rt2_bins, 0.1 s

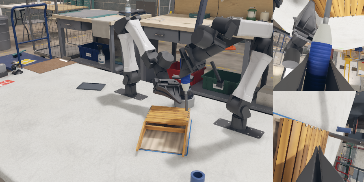R 172 75 104, 53 68 -51, 17 50 85, 3. L 213 118 243, -2 -83 -56, 100 -4 1, 37. Camera 1151 657 618, -71 -59 -38, -64 77 -2

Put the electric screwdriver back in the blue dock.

0 128 128 128 128 128 128 247 135 130 129 130 128 135 163
